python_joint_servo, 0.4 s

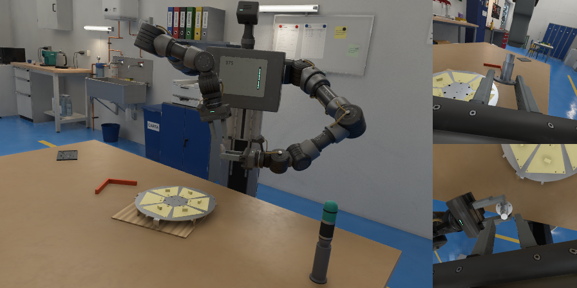R joints 106 14 -108 113 -55 6 16, 451 -16 1025, 0 28 -96, -11 -95 -28, 34. L joints 65 35 -118 99 25 26 -119, 453 7 960, 2 -100 -1, -100 -2 0, 35. Torso joints 789. Base. Camera 1725 231 1353, -94 -19 -26, -22 97 7
right.servo_j([1.850, 0.239, -1.885, 1.973, -0.954, 0.111, 0.286])
right.gripper.move(0.034)
left.servo_j([1.142, 0.618, -2.056, 1.729, 0.439, 0.456, -2.081])
left.gripper.move(0.035)
torso.move(0.789)
base.move(0.000, 0.000, 0.000)

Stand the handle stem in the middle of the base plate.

left.servo_j([1.135, 0.615, -2.054, 1.725, 0.445, 0.471, -2.084])
left.gripper.move(0.000)
